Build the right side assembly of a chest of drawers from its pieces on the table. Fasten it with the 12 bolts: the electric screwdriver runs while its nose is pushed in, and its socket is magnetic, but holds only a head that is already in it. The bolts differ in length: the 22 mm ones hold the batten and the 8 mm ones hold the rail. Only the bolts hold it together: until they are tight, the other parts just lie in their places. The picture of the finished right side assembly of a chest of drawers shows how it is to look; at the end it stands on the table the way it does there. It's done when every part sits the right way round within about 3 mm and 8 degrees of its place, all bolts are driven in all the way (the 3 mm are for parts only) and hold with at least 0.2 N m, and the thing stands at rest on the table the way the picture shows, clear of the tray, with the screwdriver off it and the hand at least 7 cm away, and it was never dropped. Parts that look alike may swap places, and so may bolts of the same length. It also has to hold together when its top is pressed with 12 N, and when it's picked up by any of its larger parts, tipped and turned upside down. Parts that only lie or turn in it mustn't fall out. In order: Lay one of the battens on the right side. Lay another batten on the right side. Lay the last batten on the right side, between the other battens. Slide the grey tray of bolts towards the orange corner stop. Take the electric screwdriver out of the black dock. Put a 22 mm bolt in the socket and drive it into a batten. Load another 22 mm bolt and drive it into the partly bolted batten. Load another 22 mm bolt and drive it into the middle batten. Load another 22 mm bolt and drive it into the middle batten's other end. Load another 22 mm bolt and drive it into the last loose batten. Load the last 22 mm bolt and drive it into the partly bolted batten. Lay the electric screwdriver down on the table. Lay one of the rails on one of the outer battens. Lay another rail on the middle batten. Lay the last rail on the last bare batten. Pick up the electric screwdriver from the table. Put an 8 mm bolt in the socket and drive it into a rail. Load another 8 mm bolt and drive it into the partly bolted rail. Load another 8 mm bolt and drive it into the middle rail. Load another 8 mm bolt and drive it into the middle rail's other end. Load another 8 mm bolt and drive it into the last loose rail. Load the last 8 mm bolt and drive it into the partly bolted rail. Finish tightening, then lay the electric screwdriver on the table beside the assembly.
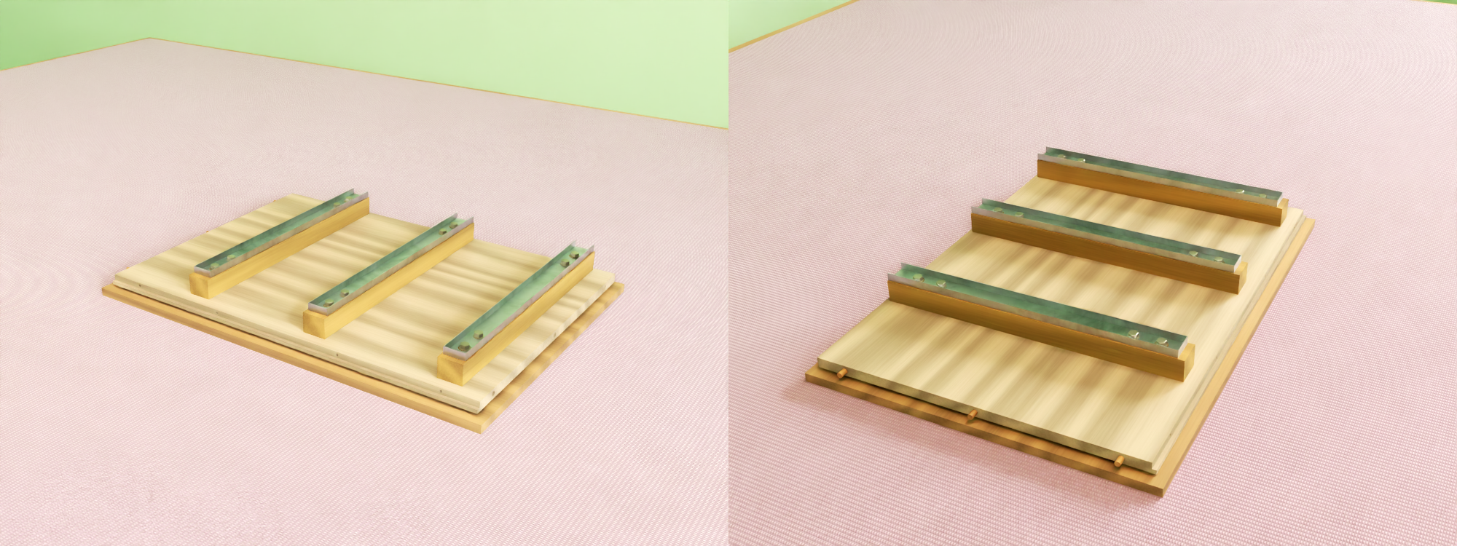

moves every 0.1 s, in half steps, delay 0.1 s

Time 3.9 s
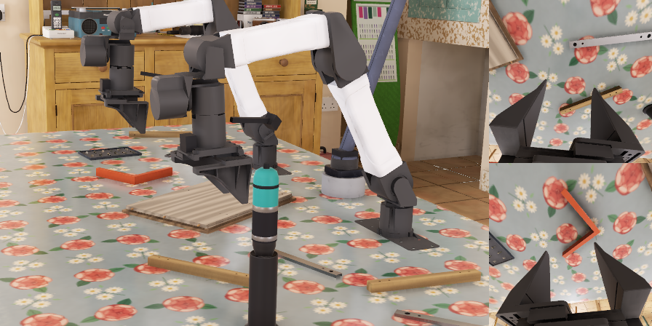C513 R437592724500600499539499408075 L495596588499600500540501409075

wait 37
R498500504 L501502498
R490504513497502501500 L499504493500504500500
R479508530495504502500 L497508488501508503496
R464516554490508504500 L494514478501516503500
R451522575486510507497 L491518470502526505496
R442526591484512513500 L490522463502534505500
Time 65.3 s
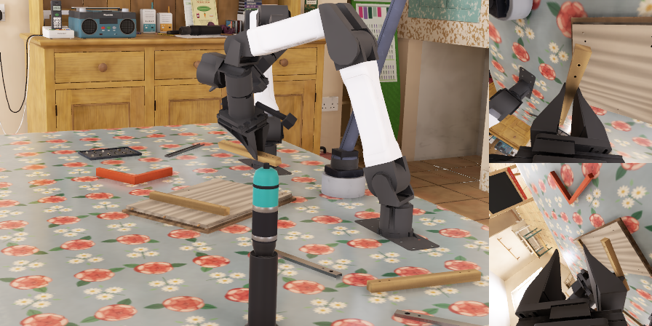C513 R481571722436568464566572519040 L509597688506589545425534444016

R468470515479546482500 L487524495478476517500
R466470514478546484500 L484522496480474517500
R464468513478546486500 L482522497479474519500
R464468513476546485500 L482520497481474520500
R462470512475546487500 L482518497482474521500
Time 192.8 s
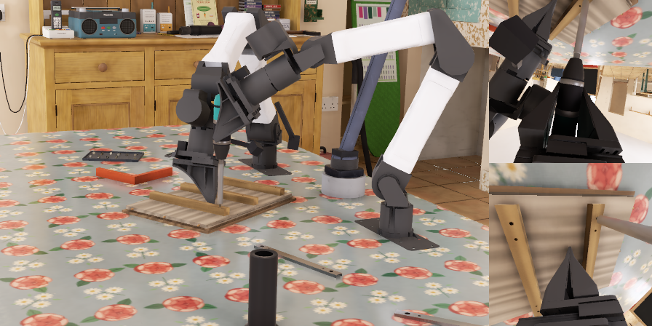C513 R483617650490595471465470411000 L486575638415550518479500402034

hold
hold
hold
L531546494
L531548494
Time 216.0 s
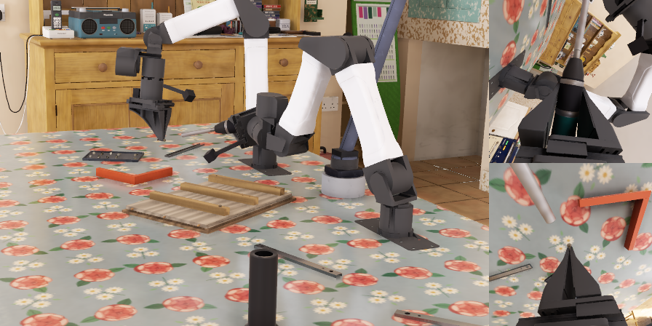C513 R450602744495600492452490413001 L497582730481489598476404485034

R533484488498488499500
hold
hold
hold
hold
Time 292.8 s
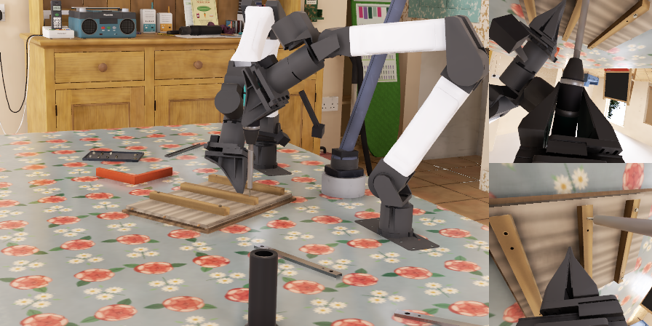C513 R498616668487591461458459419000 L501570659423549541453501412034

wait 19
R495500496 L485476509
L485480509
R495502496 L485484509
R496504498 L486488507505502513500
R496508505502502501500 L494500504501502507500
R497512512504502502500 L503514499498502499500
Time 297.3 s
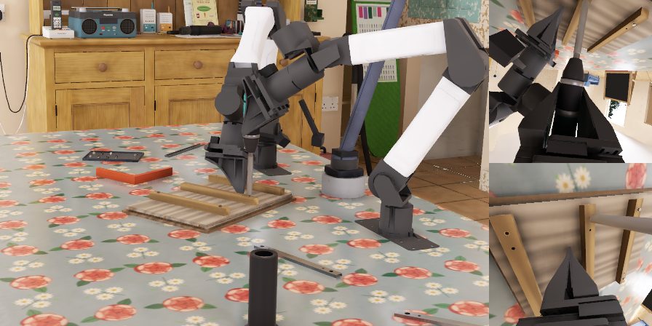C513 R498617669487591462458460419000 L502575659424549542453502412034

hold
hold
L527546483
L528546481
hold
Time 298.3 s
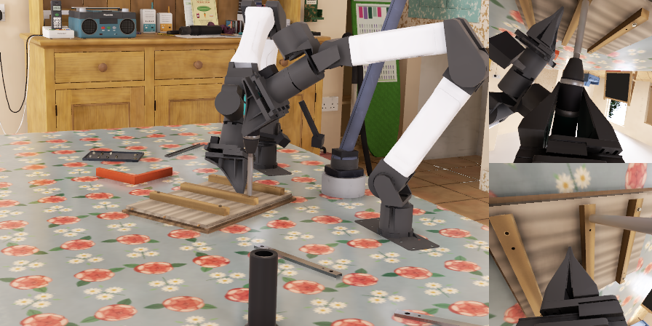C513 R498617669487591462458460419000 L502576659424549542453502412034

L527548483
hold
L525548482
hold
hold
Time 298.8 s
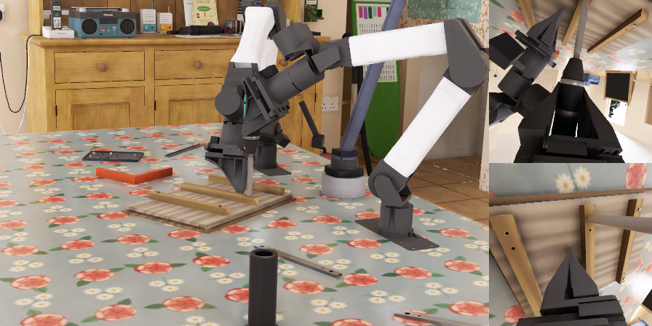C513 R498617669487591462458460419000 L502576659424549542453502412034

L527546483
hold
hold
hold
hold
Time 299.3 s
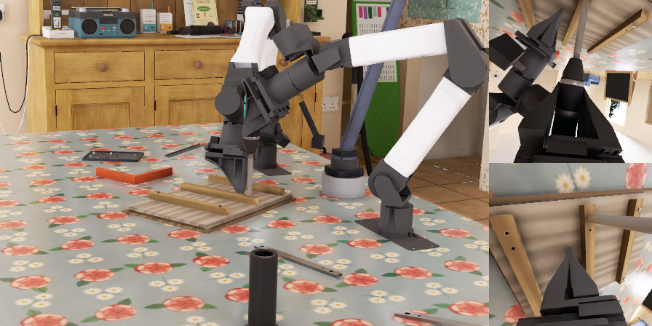C513 R498617669487591462458460419000 L502576659424549542452502412034

hold
hold
hold
hold
hold
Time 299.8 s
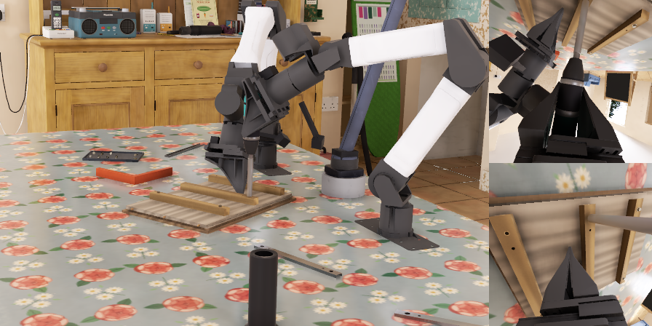C513 R498617669487591462458460419000 L502576659424549542452502412034

hold
hold
hold
hold
hold
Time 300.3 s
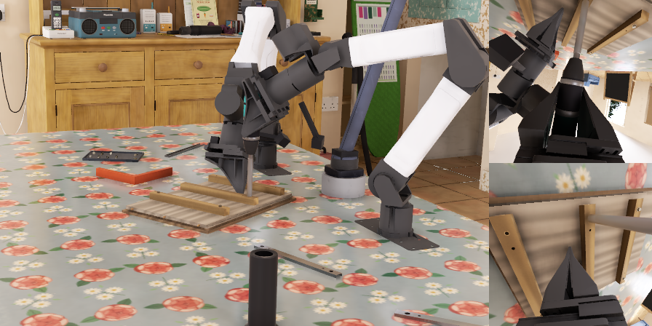C513 R498617669487591462458460419000 L502576659424549542452502412034

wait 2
L527544483
R498514519 L521534487488500486500
L513520490491500492500
R498512519 L503498493496500500500
L493476495501500509500
L489462500505500515500
L486452507507502518500
L485446509509502519500
L483444508
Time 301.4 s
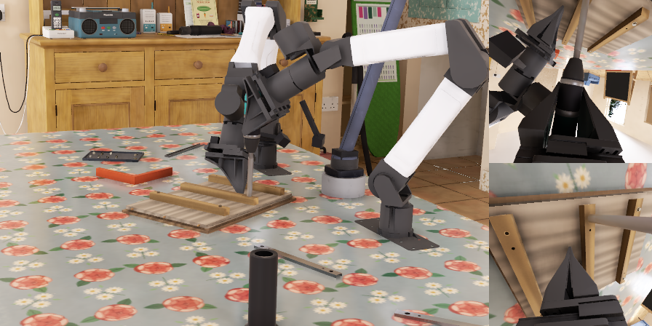C513 R499617669487591462458460419000 L502574659423547542453501412034

L488448508505502513500
L496458505501502507500
hold
L499480502499500502500
hold
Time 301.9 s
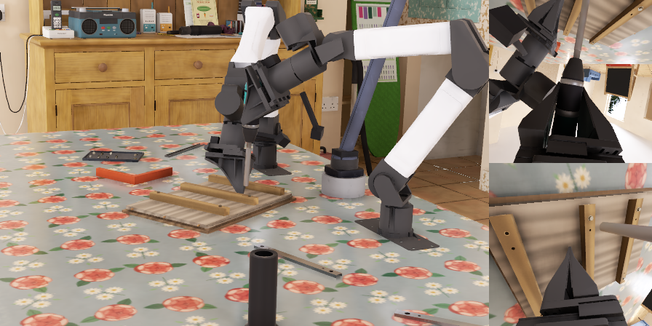C513 R499617669487591462458460419000 L501569659421544543452501412034

hold
hold
hold
hold
hold
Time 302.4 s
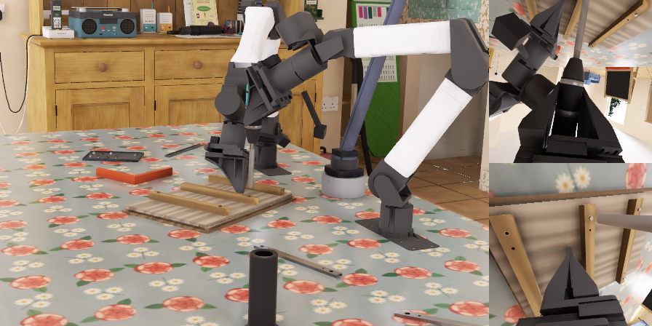C513 R498617669487591462458460419000 L502570659423547543452501412034

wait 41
R497508512506502501500
R496500498500502500500
R497490497 L487474505504500510500
R498482499 L483464508505502513500
R496470505501496503500 L479448513504506521500
R490460513505490504500 L475428518505510530500
R479462524508480506500 L474420521502516540500
R465474535517468507500 L474416526500522550500
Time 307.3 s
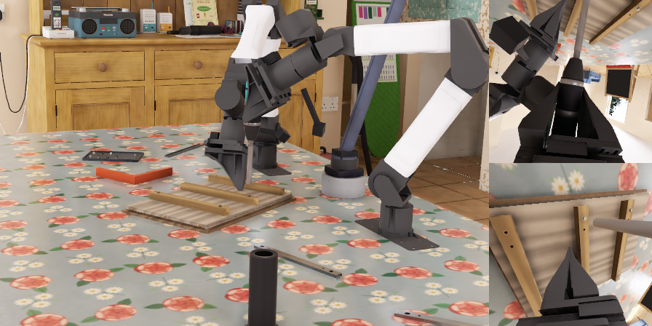C513 R497613668486591460458458419000 L502567659422545543451500413034

R457490549520456509500 L474414526497524558500
R455498559524448510500 L476414527494526560500
R457502566524440510500 L476412525492524564500
R455500570522436509500 L478406521492524566500
R456498573520434509500 L481402520491522568500
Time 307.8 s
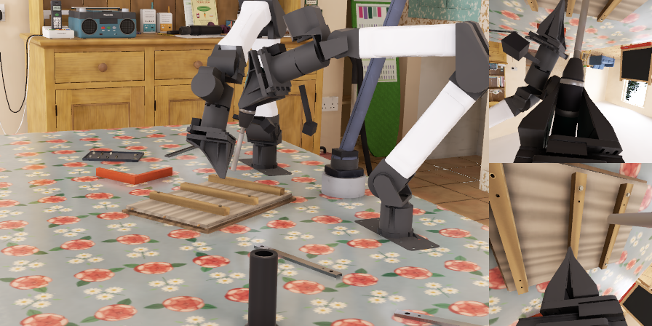C513 R487608674486593465475463411000 L500560662420531551443485419034

R459496576518432508500 L484398517490522570500
R458498582517432507500 L483396519492522570500
R455500585517432505500 L483398525492522570500
R448504591521432507500 L476400542494524569500
R438504595525434508500 L464404559497528568500
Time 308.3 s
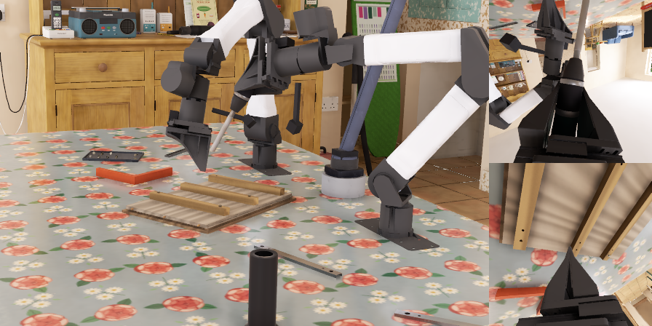C513 R476607686491595471507471405000 L498552663420513559441463428034

R435508603525434506500 L455408576500530567500
R434510609526434505500 L450408592502534566500
R438510615527434503500 L451412599504538567500
R440506616526432500500 L455416600508538569500
R444504617525432498500 L464424600507538570500
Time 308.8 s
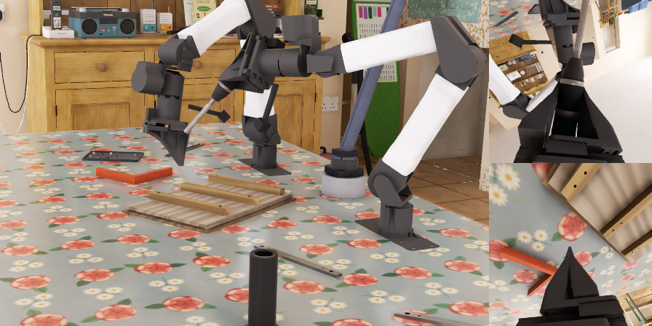C513 R463609702494598481538484409000 L490549676430500571440446441034

R448502617524432495500 L476434603506538572500
R451502620521432492500 L488446606504536573500
R450500622520432489500 L498458608501534574500
R447500619515432489500 L508472608499530574500
R441498614513430490514 L518482606497528575500
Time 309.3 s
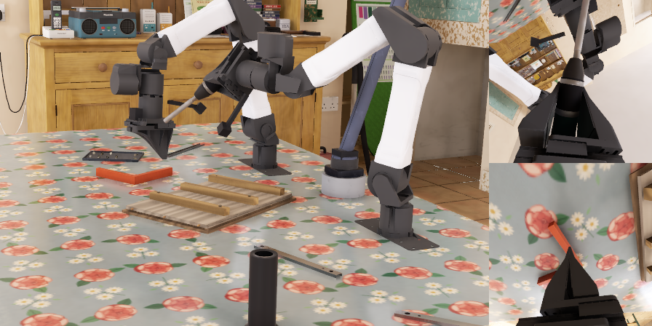C513 R451609722500600492565494424000 L484553695449489585442431456034

R433498606509430493507 L528492603497526575500
R425502601506428496500 L535498597497524575500
R415510597503430499500 L543504594499522574500
R407516595501428503506 L551506589502522572500
R403518596500430504500 L557506581504520571500
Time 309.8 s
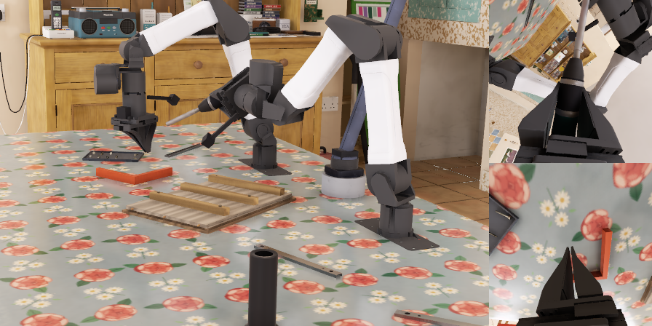C513 R439609742505600497586494450004 L487566716468487594455415473034

R399516598501428507500 L558504573506518568500
R401516599501430507500 L548498555509512560500
R408518598501432507500 L533490536509504550500
R425522583502440505500 L514484517509498536500
R447528564503452503505 L501480503507492525500
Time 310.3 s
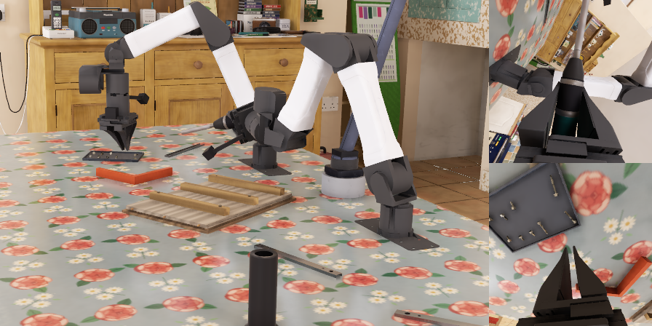C513 R422613760503600498598497482010 L496580730483488598472405484034

R465528542504464502500 L493476497508490517500
R477524523
R485516511501486503497
hold
hold
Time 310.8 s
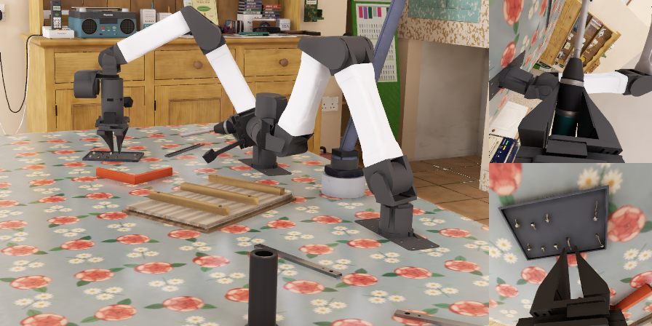C513 R416617768502600500600498501012 L497582731481489598476404485034

R495506502502496501500
R497504503
L500466496509498515500
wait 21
R498504506
R499506508
R500508511
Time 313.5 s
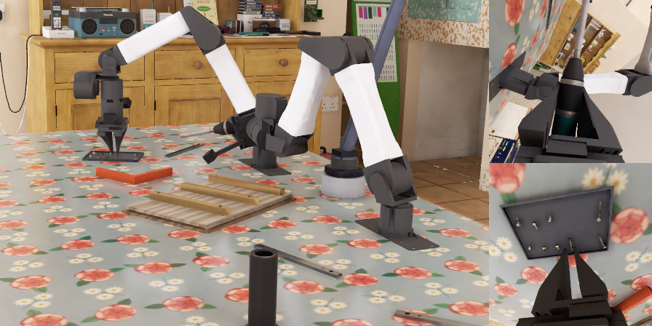C513 R415617768502600500600498503012 L496582730481489598476404485034

R500510511
R501514509
R499520508
R498522506
hold
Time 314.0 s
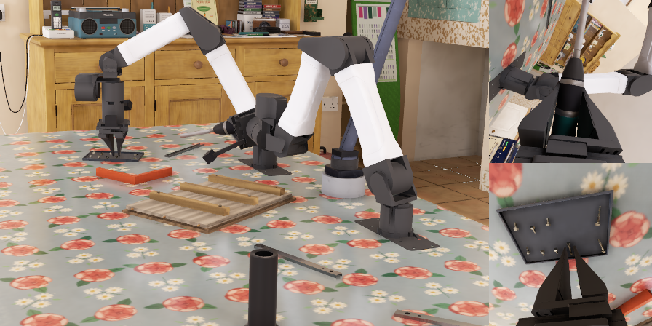C513 R416619770502600500600498503012 L496582730481489598476404485034

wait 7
R495504502
R494502498
R493500497
hold
R494500499501500503497
hold
hold
R497500501502500501497
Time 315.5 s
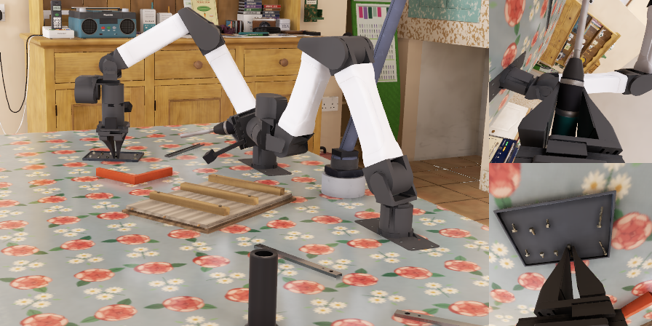C513 R416620769502600500600498504007 L496582730481489598476404485034

hold
hold
hold
hold
R499500502500500500496
hold
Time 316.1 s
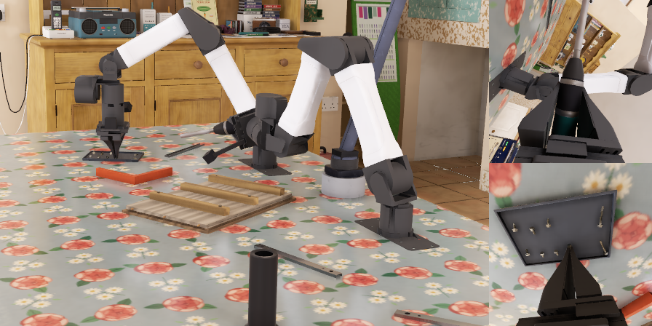C513 R416620769502600500600498504001 L496582730481489598476404485034

hold
R497500501502500501509
hold
R497500501502500501492
R498494504
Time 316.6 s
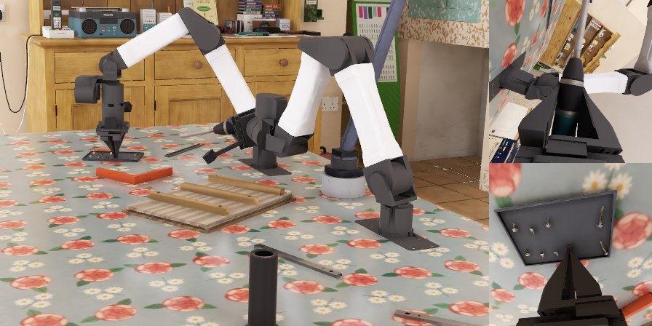C513 R416620769502600500600498504002 L496582730481489598476404485034

R500484504
R502472505500504500500
R507460503498508499500
R518456499498518499500
R534462493497528497500
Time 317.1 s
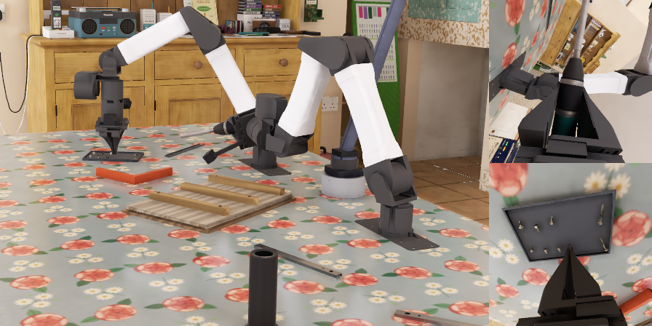C513 R415617770500600500600500502001 L496582730481489598476404485034

R543470486497540497500
R548478479496550498500
R549484477496556498500
R547486476496560500500
R546486478496564500500
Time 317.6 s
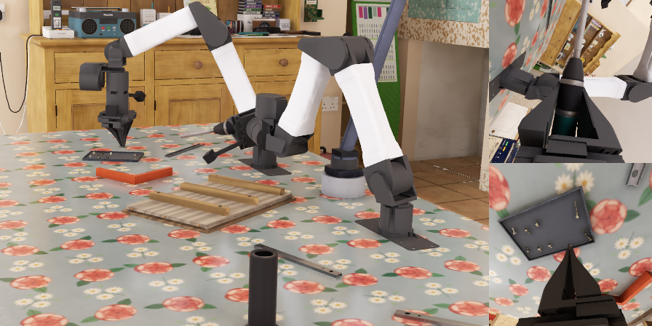C513 R421612767500600499598499481001 L496582730481489598476404485034

R547486476496566500500
R546488474496566500500
R545488471496566500500
R543488470496564500500
R541486470495564502500
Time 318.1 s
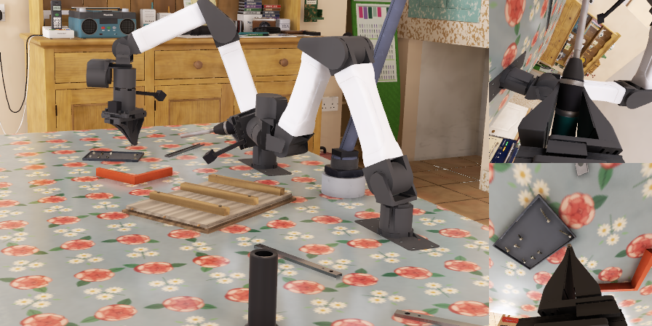C513 R429610764500600497586499449001 L496582730481489598476404485034

R540486472495564502500
R539488471495566502500
R536490467496566500500
R532492466496566500500
R531492463496566500500
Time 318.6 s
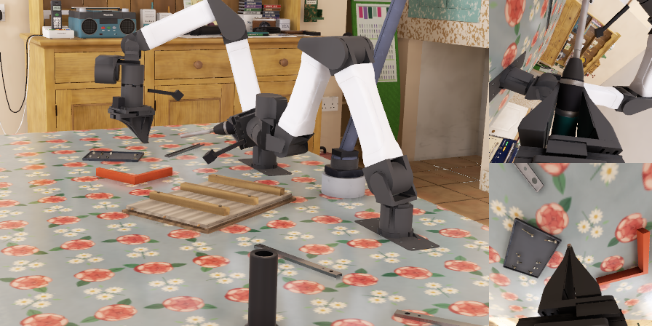C513 R437607759498600496563498423001 L496582730481489598476404485034

R531492463494566499500
R531490463493566501500
R531490463494564499500
R529490462494564499500
R526490463494564499500
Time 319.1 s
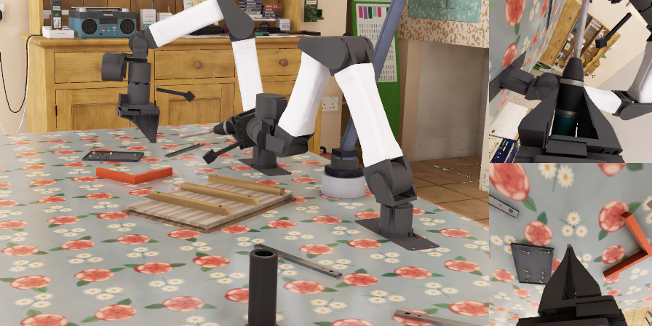C513 R443606754497600495533496406001 L496582730481489598476404485034

R526492463494566499500
R526492465492566499500
R526492463492566499500
R525492463492564499500
R524490460492564499500
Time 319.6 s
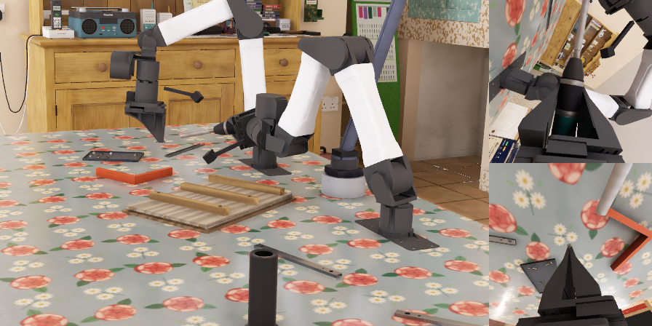C513 R448605749496600493498493400001 L496582730481489598476404485034

R522488459493562497500
R522484464493556497500
R526480470494546498500
R529480478495534496500
R529482484
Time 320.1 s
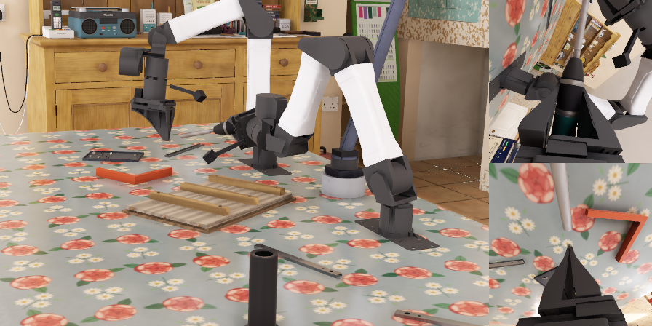C513 R452602743494599492468490406001 L496582730481489598476404485034

R522486490498514495500
hold
hold
hold
hold
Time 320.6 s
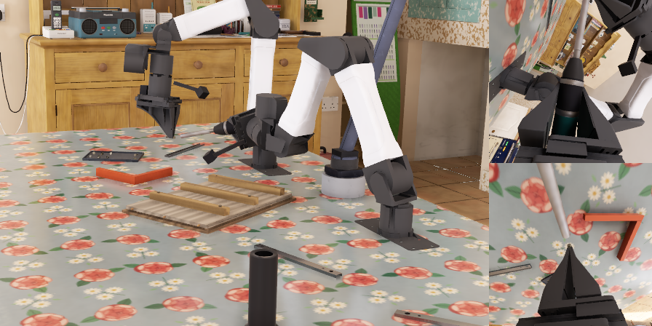C513 R455600742495600492462490408001 L496582730481489598476404485034

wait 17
R507498494
R512498492
R520500489
R524502489
R524500489
R521496492
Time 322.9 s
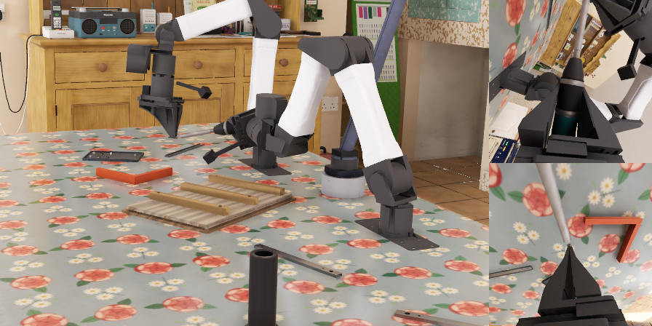C513 R457600741495600492462490408001 L496582730481489598476404485034

R518492494
R515490495
R513488499
hold
R511490500
